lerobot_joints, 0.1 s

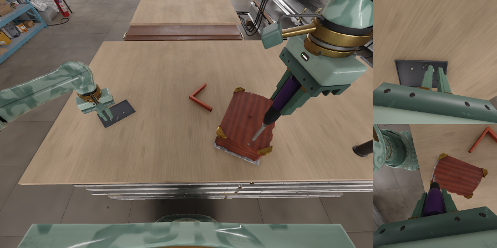R joints 125 53 -93 127 151 -117 18, 379 -209 302, 0 -2 -100, 100 10 0, 34. L joints 73 51 -75 86 104 -99 -88, 533 333 46, 0 1 -100, -47 88 0, 12. Torso joints 274. Base. Head 0 56. Camera 164 0 536, 56 0 -83, 0 -100 0
{"right_j1.pos": 124.7, "right_j2.pos": 53.3, "right_j3.pos": -93.1, "right_j4.pos": 127.2, "right_j5.pos": 150.8, "right_j6.pos": -116.9, "right_j7.pos": 17.8, "right_grip.pos": 31, "left_j1.pos": 73.0, "left_j2.pos": 51.2, "left_j3.pos": -74.9, "left_j4.pos": 86.4, "left_j5.pos": 103.9, "left_j6.pos": -99.5, "left_j7.pos": -87.5, "left_grip.pos": 11, "t1.pos": 273.6, "forward.pos": 0.0, "left.pos": 0.0, "turn_left.pos": 0.0, "pan.pos": 0.0, "tilt.pos": 56.0}

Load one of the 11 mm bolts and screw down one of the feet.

{"right_j1.pos": 124.9, "right_j2.pos": 53.3, "right_j3.pos": -93.1, "right_j4.pos": 127.2, "right_j5.pos": 150.9, "right_j6.pos": -117.0, "right_j7.pos": 17.9, "right_grip.pos": 22, "left_j1.pos": 72.6, "left_j2.pos": 51.0, "left_j3.pos": -75.0, "left_j4.pos": 85.7, "left_j5.pos": 103.4, "left_j6.pos": -98.8, "left_j7.pos": -86.2, "left_grip.pos": 11, "t1.pos": 273.7, "forward.pos": 0.0, "left.pos": 0.1, "turn_left.pos": 0.0, "pan.pos": 0.1, "tilt.pos": 55.9}
